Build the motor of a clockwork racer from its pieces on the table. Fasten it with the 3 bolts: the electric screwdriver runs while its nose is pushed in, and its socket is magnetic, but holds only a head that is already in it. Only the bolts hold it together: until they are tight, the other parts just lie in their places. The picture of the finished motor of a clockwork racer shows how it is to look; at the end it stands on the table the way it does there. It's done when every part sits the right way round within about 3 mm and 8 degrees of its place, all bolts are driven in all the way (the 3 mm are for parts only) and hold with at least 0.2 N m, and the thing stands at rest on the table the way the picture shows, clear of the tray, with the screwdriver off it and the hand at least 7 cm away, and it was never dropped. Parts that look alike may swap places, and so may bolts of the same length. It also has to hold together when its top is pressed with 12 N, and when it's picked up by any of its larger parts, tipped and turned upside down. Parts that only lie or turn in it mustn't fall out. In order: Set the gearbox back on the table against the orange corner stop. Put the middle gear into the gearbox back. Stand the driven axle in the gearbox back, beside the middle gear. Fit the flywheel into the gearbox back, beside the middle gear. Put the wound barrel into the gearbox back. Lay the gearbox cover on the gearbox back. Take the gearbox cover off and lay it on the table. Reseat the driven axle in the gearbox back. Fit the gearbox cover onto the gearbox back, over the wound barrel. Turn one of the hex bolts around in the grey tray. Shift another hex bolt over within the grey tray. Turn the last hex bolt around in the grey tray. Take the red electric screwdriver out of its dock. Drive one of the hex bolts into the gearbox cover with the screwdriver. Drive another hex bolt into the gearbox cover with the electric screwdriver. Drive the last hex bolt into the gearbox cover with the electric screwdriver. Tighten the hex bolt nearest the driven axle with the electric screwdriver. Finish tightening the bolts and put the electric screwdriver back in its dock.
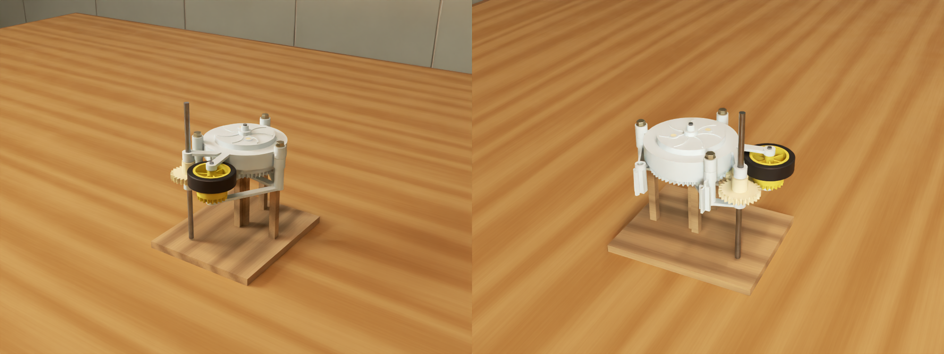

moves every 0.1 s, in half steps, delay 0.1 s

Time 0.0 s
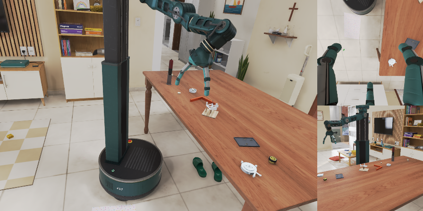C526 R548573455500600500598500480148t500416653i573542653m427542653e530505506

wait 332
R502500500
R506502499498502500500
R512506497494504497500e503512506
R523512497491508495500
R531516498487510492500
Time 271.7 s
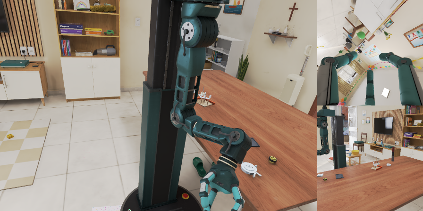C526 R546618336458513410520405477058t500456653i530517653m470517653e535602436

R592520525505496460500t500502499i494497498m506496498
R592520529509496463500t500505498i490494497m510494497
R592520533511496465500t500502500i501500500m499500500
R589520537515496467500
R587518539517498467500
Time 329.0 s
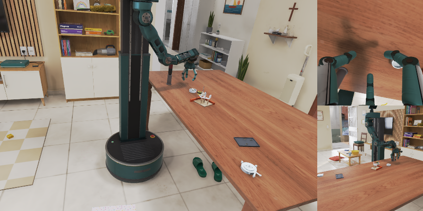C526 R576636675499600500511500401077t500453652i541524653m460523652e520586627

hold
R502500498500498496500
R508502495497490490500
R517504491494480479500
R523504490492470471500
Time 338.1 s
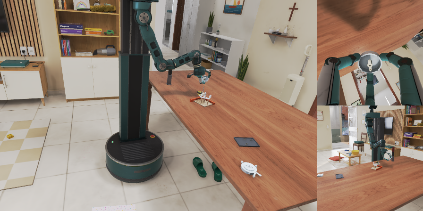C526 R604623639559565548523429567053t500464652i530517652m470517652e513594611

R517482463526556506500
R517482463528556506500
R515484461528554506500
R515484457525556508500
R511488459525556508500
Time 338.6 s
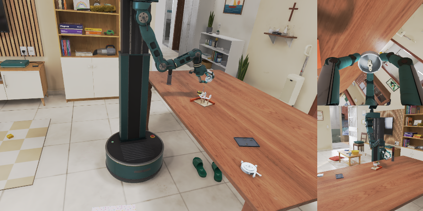C526 R609618628576559528553419526053t500464652i530517652m470517652e514594609

R509490459526556506500
R507492456526556506500
R505492456527554508500
R503494456527554508500
R501494456527556508500
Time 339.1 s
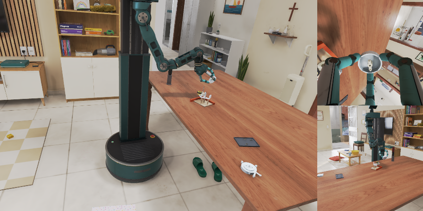C526 R612615616579561501559424475053t500464652i530517652m470517652e516593607

R501496458525556508500
R499496462525554508500m524487489
R497498464527554508500
R495500463529554508500
R493502465529554510500m523487490
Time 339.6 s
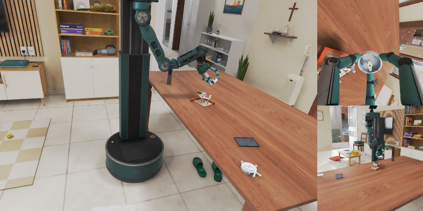C526 R611615604568570478539440430053t500464652i530517652m470517651e519591604

R491502465529554510500
R490504469531554510500
R488504473531552510500
R486504477531550512500
R485504481533550515500
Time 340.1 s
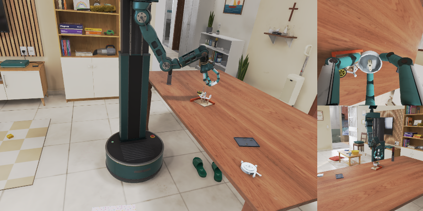C526 R608616596546584471501467406053t500464652i530517652m470517651e521590601

R487504483535550515500
R485506485535548517500
R485506489535546519500
R485504491537546519500
R485504493536546521500
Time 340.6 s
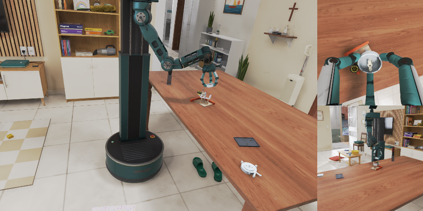C526 R603618592520597486460495408053t500465652i530517652m470517651e524587595

R484506495534542521500
R486512497531534518500
R488526499523526516500
R492532499513516509500
R494530502506506504500
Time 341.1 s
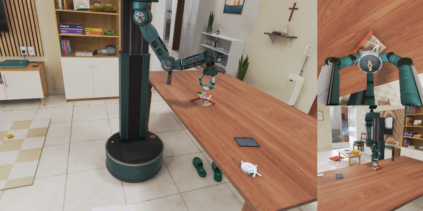C526 R599622592502600509432508427053t500465652i530517652m470517651e525586590

R498522500502502500500
R500510500
hold
hold
hold
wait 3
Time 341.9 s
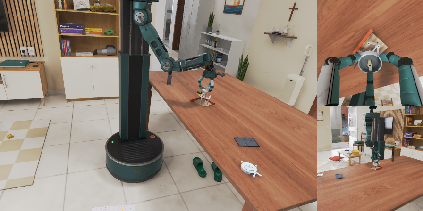C526 R599626592502599511431509428053t500465652i530517652m470517651e524587590

hold
R500500500500500502500
hold
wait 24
R500500498502500500500
R502506494504500502500
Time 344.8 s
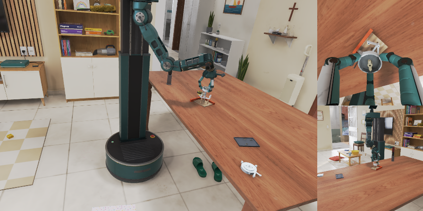C526 R599626592501599511431509428053t500465652i530517652m470517651e524587590

R503508492506500504500
R502506494506500504500
R500504498m524487490
R500504500
Rm524487489
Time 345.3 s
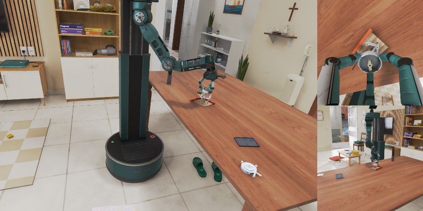C526 R599628591498599515431510429053t500465652i530517652m470517651e526585589

hold
R500502500
R500502502
hold
hold
R498500502
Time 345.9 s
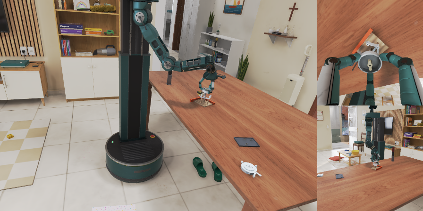C526 R599628591498599515431510429053t500464652i530517652m470517651e526585589

R500502502
hold
hold
R500500502
hold
hold
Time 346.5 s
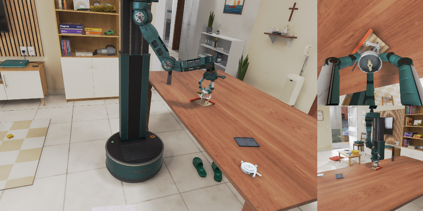C526 R599628592498599515431510429053t500465652i530517652m470517651e525585589

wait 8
Rt500517495
hold
hold
Rm524487489
Rm524487489
Rm524487489
Rm524487489
Rm524487489
Rm524487489
Rm524487489
Rm524487489
Rm524487489
Rm524487489
Rm524487489
Rm524487489
Rm524487489
Rm524487489
Rm524487489
Rm524487489
Rm524487489
Rm524487489
Rm524487489
Rm524487489
Rm524487489
Rm524487489
Rm524487489
R500500502494500500500m524487489
R500500506480498496500m524487489
R497502508474498496500t500519493i477487490m522487491
R498512506482500499500
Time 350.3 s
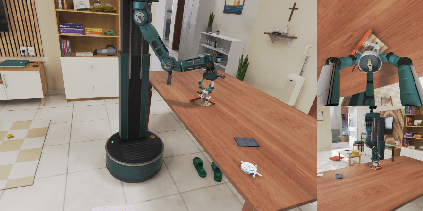C526 R599629592499600508431505428050t500466652i528516651m472516651e525586591

R500520502
R500526500
R500524498
R500520500
R500514500
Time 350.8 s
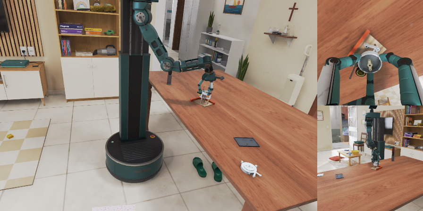C526 R599634592500600500431500427049t500466652i528516651m472516651e523588593

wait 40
Rm523488490
hold
Ri477487490
Ri477487490
Ri477487490
Rt500518494i477487490m523488490
Ri477487490m523488490
Ri477487490m523488490
Ri477487490m523488490
Ri477488490m523488490
Ri477488490m523488490
Ri477488490m523488490
Ri477488490m523488490
Ri477488490m523488490
Ri477488490m523488490
Ri477488490m523488490
R500502500502500500500i477488490m523488490
Rm523488490
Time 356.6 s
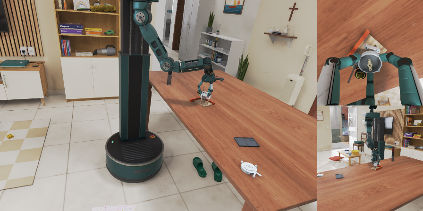C526 R599636592500600500431500427048t500467652i528516651m472516651e523588593

R500504498i478488491m522488490
R500504498i478488491m522488490
Ri478488491m522488490
R500502498i478488491m522488490
Ri478488490m522488490
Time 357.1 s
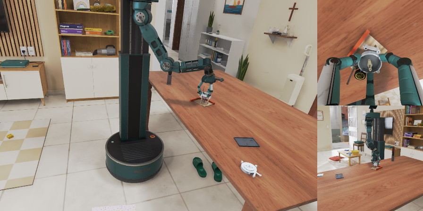C526 R599636592500600501431501427048t500467652i528516651m473516651e523588593

R500502500i478488490m522488490
R500502500i478488490m522488490
R500504500i478488490m522488490
Ri478488490m522488490
R500502502i478488490m522488490
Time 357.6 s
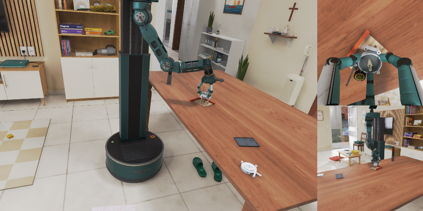C526 R599637592500600501431501427048t500467652i528516651m473516651e523588593

Ri478488490m522488490
R498502502i478488490m522488490
Ri478488490m522488490
R500500500i478488490m522488490
Ri478488490m522488490
Ri478488490m522488490
Ri478488490m522488490
Ri478488490m522488490
Ri478488490m522488490
Ri478488490m522488490
Ri478488490m522488490
Ri478488490m522488490
Ri478488490m522488490
Ri478488490m522489490
Ri478488490m522489490
Ri478488490m522489490
Ri478488490m522489490
Ri478488490m522489490
Ri478488490m522489490
Ri478488490m522489490
Ri478488490m522489490
Ri478488490m522489490
Ri478488490m522489490
Ri478488490m522489490
Ri478488490m522489490
Ri478488490m523489490
Ri478488490m523489490
Ri478488490m523489490
Ri477488490m522489490
Ri477488490m523489490
Ri478488490m523489490
Ri478488490m523489490
Ri478488490m523489490
Ri477488490m523489490
Ri477488490m523489490
Ri477488490m523489490
Ri478488490m523489490
Ri477488490m523489490
Ri477488490m523489490
Ri477488490m523489490
Ri477488490m523489490
Ri477488490m523489490
Ri477488490m523489490
Ri477488490m523489490
Ri477488490m523489490
Ri477488490m523489490
Ri477488490m523489490
Ri477488490m523489490
Ri477488490m523489490
Ri477488490m523489490
Ri477488490m523489490
Ri477488490m523489490
Ri477488490m523489490
Ri477488490m523489490
Ri477488490m523489490
Ri477488490m523489490
Ri477488490m523489490
Ri477488490m523489490
Ri477488490m523489490
Ri477488490m523489490
Ri477488490m523489490
Ri477488490m523489490
Ri477488490m523489490
Ri477488490m523489490
Ri477488490m523489490
Ri477488490m523489490
Ri477488490m523489490
Ri477488490m523489489
Ri477488490m523489489
Ri477488490m523489490
Ri477488490m523489490
Ri477488490m523489490
Ri477488490m523489490
Ri477488490m523489490
Ri477488490m523489490
Ri477488490m523489490
Ri477488490m523489490
Ri477488490m523489490
Ri477488490m523489490
Ri477488490m523489490
Ri477488490m523489490
Ri477488490m523489490
Ri477488490m523489490
Ri477488490m523489490
Ri477488490m523489490
Ri477488490m523489490
Ri477488490m523489490
Ri477488490m523489490
Ri477488490m523489490
Ri477488490m523489490
Ri477488490m523489490
Ri477488490m523489490
Ri477488490m523489490
Rt500516495i478489491m522490491
Rt500508498i489494497m511495497
Rt500499500i500500501m500500501
Ri501500500m499500500
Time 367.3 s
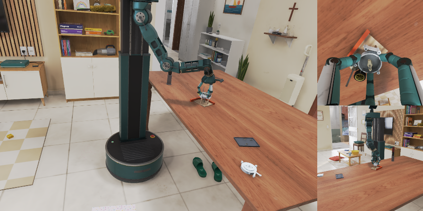C526 R599638592500600501431501427048t500467652i528516651m473516651e523588593

Rt500498500i501501500m499501500
Rt500498500i501501499m499501499
Rt500497500i502501500m498501500
Rt500494500i506504500m494504500
Rm494504501
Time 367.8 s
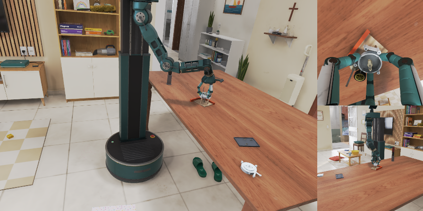C526 R599638592500600501431501427054t500463652i530518652m470517651e523588593

hold
hold
R500490500t500499501
R500476500
R500464500
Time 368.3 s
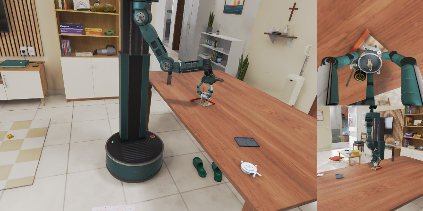C526 R599637592500600501431501427066t500458652i536521652m464521652e523588593

R500462498
R500462498i501500501
R500462500
R500472502
hold
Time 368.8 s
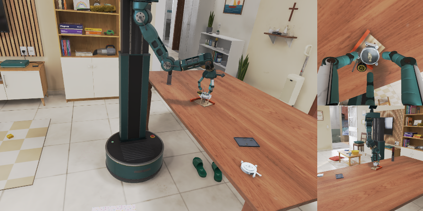C526 R599627592500600501431501428067t500458653i537521653m464521652e525587593

R500498500
hold
hold
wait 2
R500494500
R500482500e500482500
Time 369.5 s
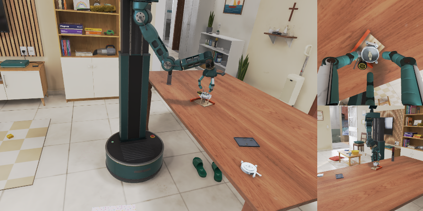C526 R599625592500600501431501427067t500458653i537521653m464521652e525586593

R500468500e500466500
R498456500e498454500
R498448500e498446500
R500440500e500436500
R500436500e498428500
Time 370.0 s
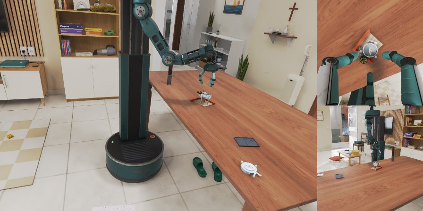C526 R599614592500600501431501427067t500458653i537521653m464521652e525578592

R500436500e496422502
R498438500e492418501
R498444500e490416503
R500454500e488420503
R500466500e488430503
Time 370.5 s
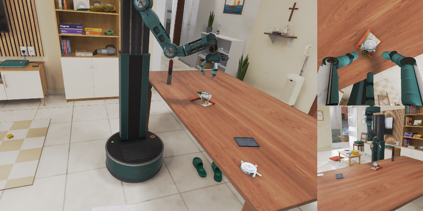C526 R599597592500600501431501427067t500458653i537521653m464521652e527564592

R500480500e486444503
Re488462503
R498500500
hold
hold
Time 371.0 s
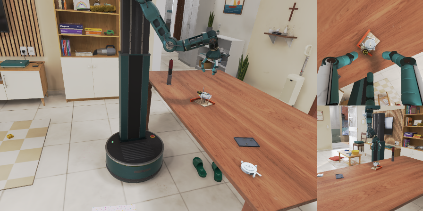C526 R599594592500600501431501427067t500458653i537521653m464521652e525554592

hold
hold
B501500500
B505500500
B511500500
B517500500
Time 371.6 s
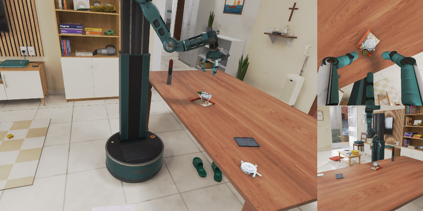C526 R599593592500600501431501427067t500458653i537521653m464521652e525555592

B523500500
B528500500
B533500500
B538500500
B543500500
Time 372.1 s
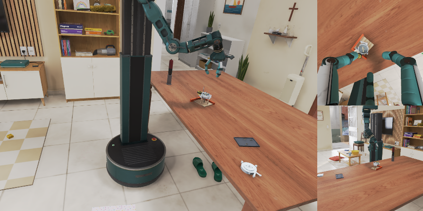C526 R604593579500600501431501427067t500458653i537521653m464521652e530555579

R500500498 B547500500
B551500500
B555500500
B559500500
B562500500
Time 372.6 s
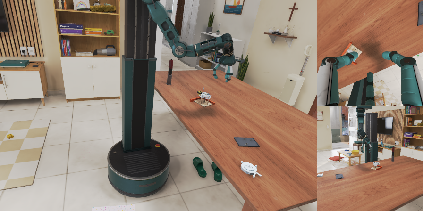C526 R613593554500600501431501427067t500458653i537521653m464521652e539555554

B565500500
B567500501
B569500501
B571500500
B572500500
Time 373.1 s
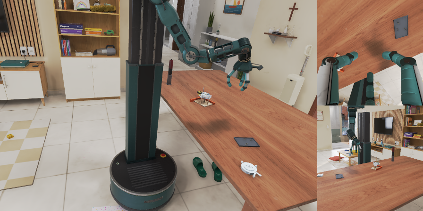C526 R625593520500600501431501427067t500458653i537521653m464521652e551555520

B573500500
B574500500
B574500500
B573500500
B572500500
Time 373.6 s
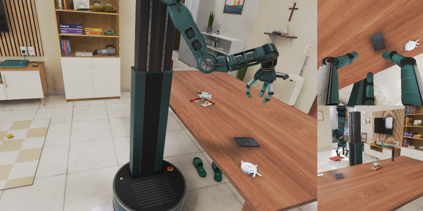C526 R638593482500600501431501427067t500458653i537521653m464521652e564555482

B571500500
B569500500
B566500500
B564500501
B562500501
